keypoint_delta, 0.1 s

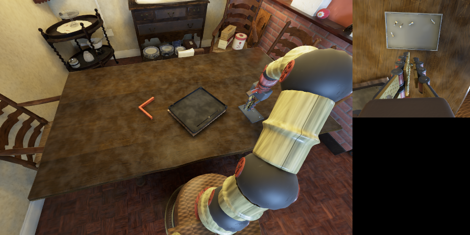R 446 680 550, 2 100 5, 46 4 -89, 6. Base. Camera 1528, 0 82 57, 100 0 0

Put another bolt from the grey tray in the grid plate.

R450490486504498506501499515 B500500500
